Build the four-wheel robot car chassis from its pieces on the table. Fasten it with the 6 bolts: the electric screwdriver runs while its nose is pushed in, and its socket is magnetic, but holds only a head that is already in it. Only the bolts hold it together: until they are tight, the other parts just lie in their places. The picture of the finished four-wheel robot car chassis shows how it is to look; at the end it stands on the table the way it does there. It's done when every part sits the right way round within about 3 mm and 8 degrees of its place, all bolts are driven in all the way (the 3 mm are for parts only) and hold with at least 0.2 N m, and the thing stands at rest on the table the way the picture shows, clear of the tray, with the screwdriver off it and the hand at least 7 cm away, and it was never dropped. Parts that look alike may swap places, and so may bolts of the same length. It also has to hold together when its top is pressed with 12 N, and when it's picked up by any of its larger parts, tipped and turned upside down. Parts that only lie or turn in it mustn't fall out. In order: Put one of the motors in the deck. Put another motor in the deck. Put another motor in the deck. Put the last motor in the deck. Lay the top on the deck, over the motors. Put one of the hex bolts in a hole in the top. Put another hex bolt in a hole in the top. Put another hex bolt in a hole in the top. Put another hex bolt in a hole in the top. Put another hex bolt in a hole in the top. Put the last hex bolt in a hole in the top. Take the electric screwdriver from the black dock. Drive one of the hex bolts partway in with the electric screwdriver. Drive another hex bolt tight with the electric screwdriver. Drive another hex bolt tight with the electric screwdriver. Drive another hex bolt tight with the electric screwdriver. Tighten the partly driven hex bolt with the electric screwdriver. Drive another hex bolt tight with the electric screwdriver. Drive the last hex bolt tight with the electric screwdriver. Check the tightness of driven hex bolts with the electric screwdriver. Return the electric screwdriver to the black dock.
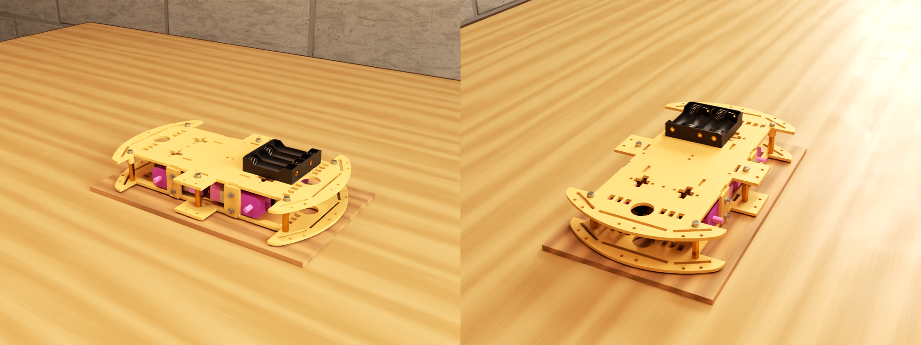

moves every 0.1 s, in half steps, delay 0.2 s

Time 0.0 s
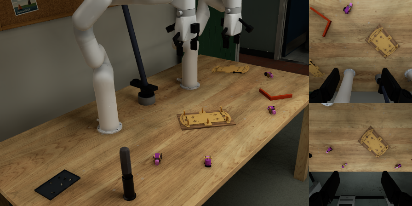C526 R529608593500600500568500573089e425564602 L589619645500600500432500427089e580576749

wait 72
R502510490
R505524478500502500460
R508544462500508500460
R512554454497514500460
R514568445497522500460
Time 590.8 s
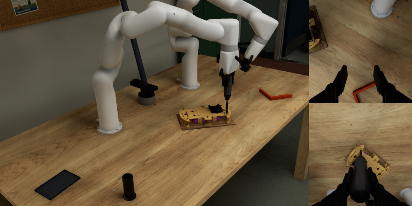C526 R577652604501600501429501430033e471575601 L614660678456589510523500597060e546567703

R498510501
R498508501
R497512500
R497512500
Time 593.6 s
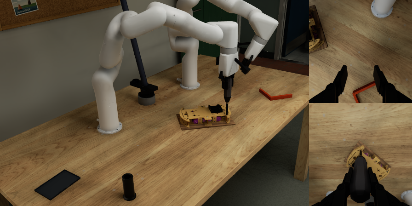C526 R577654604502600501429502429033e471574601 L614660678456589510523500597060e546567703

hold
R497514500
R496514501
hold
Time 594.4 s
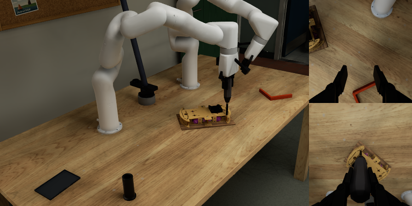C526 R577654604502600501429502429033e471574601 L614660678456589510523500597060e546567703

hold
hold
hold
hold
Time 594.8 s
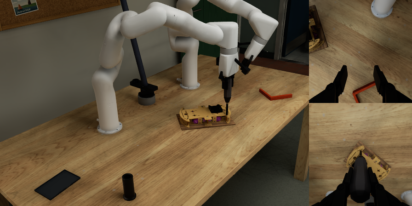C526 R577654604502600501429502429033e471574601 L614660678456589510523500597060e546567703

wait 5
R497512500
R497506500500498503500
R500502500
R500498500501498502500
R500498500500498500500
R500498500500496500500
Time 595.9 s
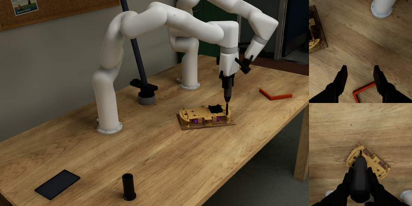C526 R578653604501600501430501429033e471575601 L614660678456589510523500597060e546567703

R501496502
R500494500500496500500
R500494500500496500500
R500492500
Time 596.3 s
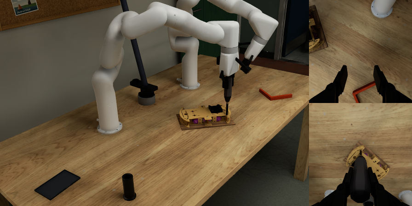C526 R577653604501600501432501427033e471575601 L614660678456589510523500597060e546567703

R500490500500498500500
R500490500500498500500
R500490500500498500500
R498496501501498502500
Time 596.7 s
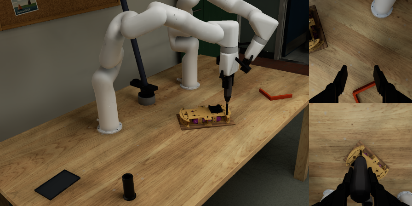C526 R577652604501600501433501426033e471575601 L614660678456589510523500597060e546567703

R498496501500498500500
R500496500500498500500
hold
R500498500
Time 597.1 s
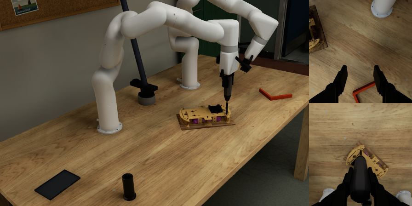C526 R577652604501600501434501425033e471574601 L614660678456589510523500597060e546567703

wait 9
R500496500
R502484499
R499470498
R486458496
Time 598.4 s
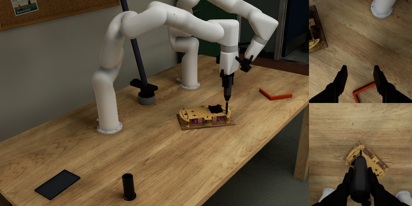C526 R577652604500600502434501425033e471575601 L614660678456589510523500597060e546567703

R464460494500502500500
R440472490500506500500
R425488487500508500500
R423498485498508501500
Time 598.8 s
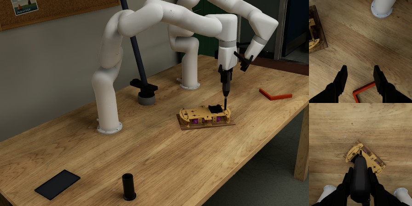C526 R572644604501600502434502425033e463570602 L614660678456589510523500597060e546567703

R430500487498506501500
R448504491
R462512492501502502500
R479516496501502502500
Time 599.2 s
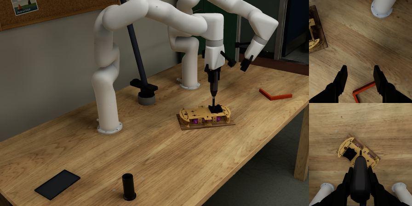C526 R557644601501600501430501429033e450566604 L614660678456589510523500597060e546567703

R493516498
R500514500
R500514500
R500510500
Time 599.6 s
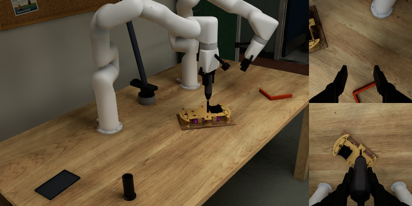C526 R554647600500600501429501429033e449565604 L614660678456589510523500597060e546567703

R500508500
hold
hold
hold
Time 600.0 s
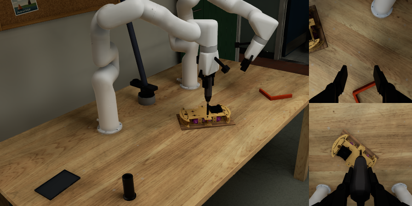C526 R554650600500600501429501429033e449565604 L614660678456589510523500597060e546567703

hold
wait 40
R498500501
R497504500
R497508500
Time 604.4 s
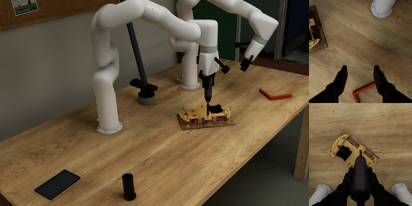C526 R554650600500600501429501429033e449565604 L614660678456589510523500597060e546567703

R499510498
R500512500
R500512500
R498514501
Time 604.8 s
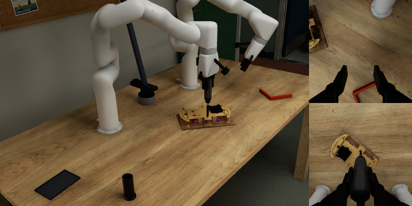C526 R554652600501600501429501429033e449565604 L614660678456589510523500597060e546567703

R496510501
hold
R496510501
hold
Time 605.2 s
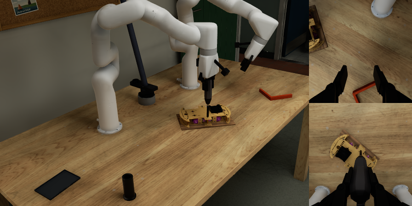C526 R553653600501600501429501429033e449565604 L614660678456589510523500597060e546567703

R497512500
hold
R496512501
hold
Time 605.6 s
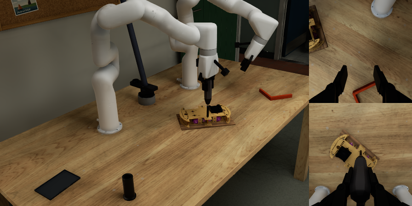C526 R553653600501600501429501429033e449565604 L614660678456589510523500597060e546567703

hold
R496512501
hold
hold
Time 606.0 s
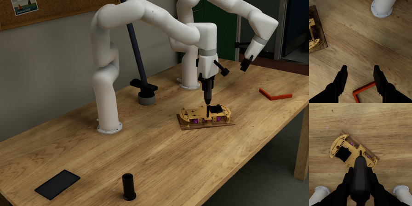C526 R553653600501600501429501429033e449565604 L614660678456589510523500597060e546567703

R494512499
hold
hold
hold
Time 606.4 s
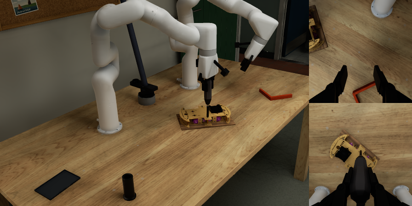C526 R553653600501600501429502429033e449565604 L614660678456589510523500597060e546567703

R497514500
hold
hold
R496512501
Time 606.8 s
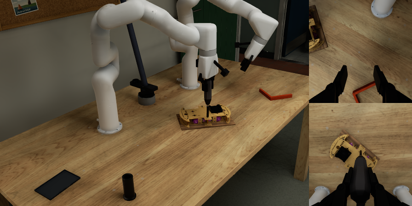C526 R553654600501600501429502429033e449565604 L614660678456589510523500597060e546567703

R494512502
hold
R494512502
hold
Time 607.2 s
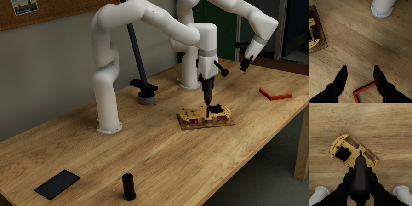C526 R553654600501600501429502429033e449565604 L614660678456589510523500597060e546567703

R494514499
hold
hold
hold
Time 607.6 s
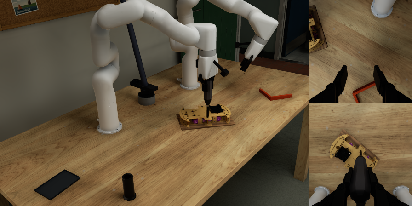C526 R553654600502600501429502429033e449565604 L614660678456589510523500597060e546567703

R496514501
hold
hold
hold
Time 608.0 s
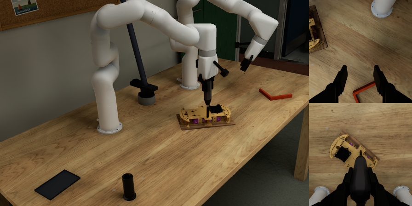C526 R553654600502600501429502429033e449565604 L614660678456589510523500597060e546567703

hold
R496514501
hold
hold
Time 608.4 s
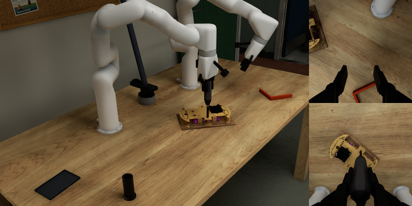C526 R553654600502600501430502429033e449565604 L614660678456589510523500597060e546567703

hold
hold
hold
hold
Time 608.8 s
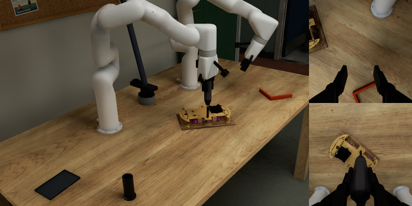C526 R553654600501600501429502429033e449565604 L614660678456589510523500597060e546567703

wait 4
R497510500
R497504500
R499500498501498502500
R498496501
R500496500500496500500
hold
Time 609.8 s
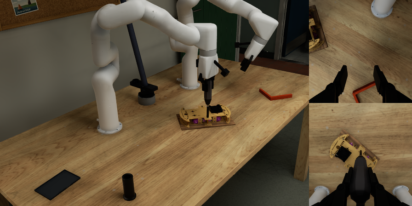C526 R553653600501600501430502429033e449565604 L614660678456589510523500597060e546567703

R501496502500496500500
R501494502
R500492500500496500500
hold
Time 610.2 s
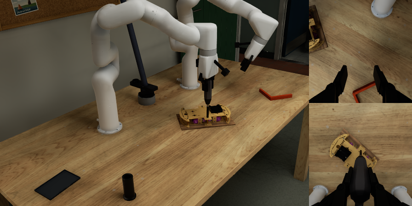C526 R553653600501600501432501427033e449565604 L614660678456589510523500597060e546567703

R502490499
R502490499501498502500
R500494500
R500494500500498500500
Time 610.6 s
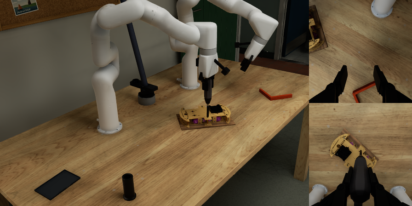C526 R553652600501600501433501426033e449565604 L614660678456589510523500597060e546567703

hold
hold
hold
R500498500
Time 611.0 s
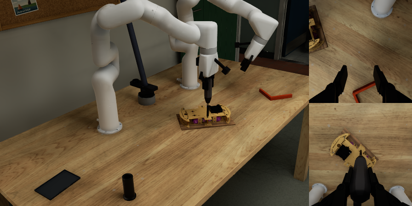C526 R553651600501600501434501425033e449565604 L614660678456589510523500597060e546567703

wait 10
R500488500
R500476500
R490464500
R472462500
R448470496500504500500
R431484495500506500500
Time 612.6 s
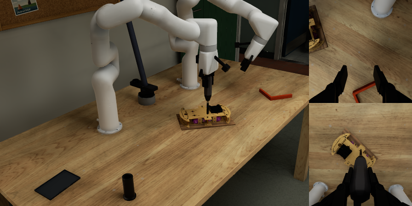C526 R552647600501600501434501425033e445564604 L614660678456589510523500597060e546567703

R424496495500508500500e428496526
R429498499500506500500
R445502499498504501500
R456508497500504503500
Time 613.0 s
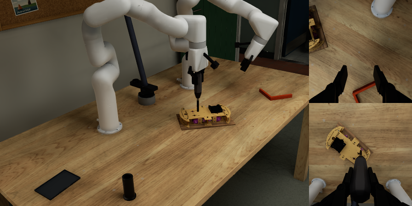C526 R538644599502600501431502428033e430563609 L614660678456589510523500597060e546567703

R472512497
R484516500
R494518502
R498512501
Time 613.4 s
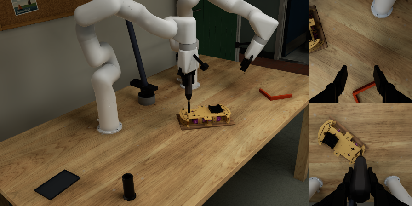C526 R530646599501600501429501429033e425564611 L614660678456589510523500597060e546567703

R498508501
R498508501
R500504500
hold
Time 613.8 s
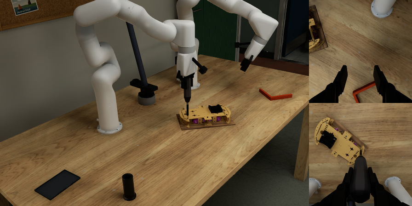C526 R529649599500600501429501429033e425564611 L614660678456589510523500597060e546567703

hold
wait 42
R500502500
R500506500
R499512498
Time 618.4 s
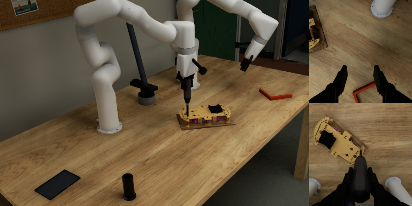C526 R529650599500600501429501429033e425564611 L614660678456589510523500597060e546567703

R500512500
R500512500
R500510500
R497512500
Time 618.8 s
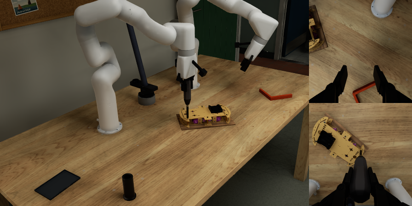C526 R529652599500600501429501429033e426564610 L614660678456589510523500597060e546567703

hold
R496510501
hold
R496510501
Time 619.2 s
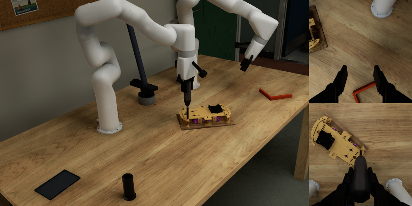C526 R529653599500600501429501429033e426564610 L614660678456589510523500597060e546567703

hold
R497510500
hold
R498512501
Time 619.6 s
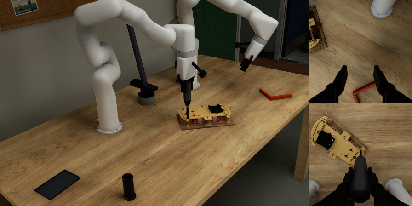C526 R529653599501600501429501429033e426564611 L614660678456589510523500597060e546567703

R496510501
R496510501
R496510501
R496512501
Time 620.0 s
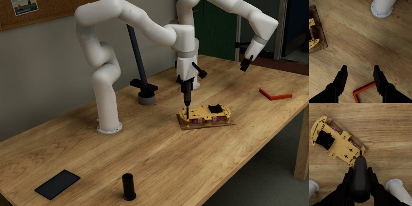C526 R529654599501600501429501429033e426564611 L614660678456589510523500597060e546567703

hold
R494512499
hold
hold
